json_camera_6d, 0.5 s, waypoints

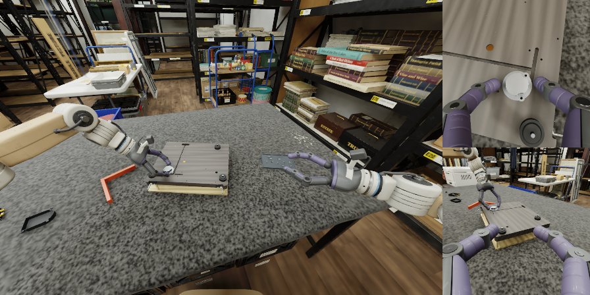R 200 45 423, -86 -23 45, 50 -55 67, 45, tips 0 -31 146, 0 30 146. L -215 80 582, 62 53 58, 18 63 -76, 44, tips 0 32 146, 0 -29 147. Base. Head 0 39. Camera 1262, 0 -78 -63
{"right": {"position": [0.200, 0.045, 0.423], "rotation": [-0.090, -0.805, -0.586, 0.500, -0.546, 0.673], "gripper": 0.045, "thumb": [0.000, -0.031, 0.146], "index": [0.000, 0.030, 0.146]}, "left": {"position": [-0.215, 0.080, 0.582], "rotation": [0.765, -0.574, -0.291, 0.182, 0.626, -0.758], "gripper": 0.044, "thumb": [0.000, 0.032, 0.146], "index": [0.000, -0.029, 0.147]}, "base": [0.000, 0.000, 0.000], "head": [-0.002, 0.678]}

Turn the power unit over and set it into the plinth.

{"right": {"position": [0.200, 0.045, 0.424], "rotation": [-0.090, -0.805, -0.586, 0.500, -0.546, 0.673], "gripper": 0.044, "thumb": [0.000, -0.031, 0.146], "index": [0.000, 0.030, 0.147]}, "left": {"position": [-0.215, 0.047, 0.556], "rotation": [0.766, -0.573, -0.292, 0.182, 0.628, -0.757], "gripper": 0.041, "thumb": [0.000, 0.029, 0.147], "index": [0.000, -0.029, 0.147]}, "base": [0.000, 0.000, 0.000], "head": [-0.003, 0.678]}
